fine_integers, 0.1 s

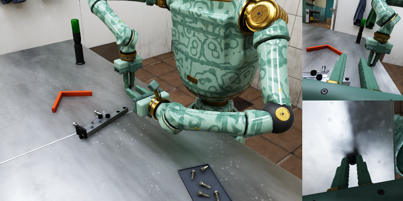R 343 -188 21, -1 0 -100, -100 0 1, 15. L 467 32 130, 0 -100 0, -100 0 0, 26. Base. Camera 951 760 613, -52 -68 -51, -79 61 0
34253,-18781,2114,22219,-22121,-36,1548,46665,3159,12975,12105,-12091,12052,2558,0,0,0

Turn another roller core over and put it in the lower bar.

34312,-18614,3634,22271,-22170,-193,1053,46659,3161,12985,12104,-12092,12055,2558,6,18,-1
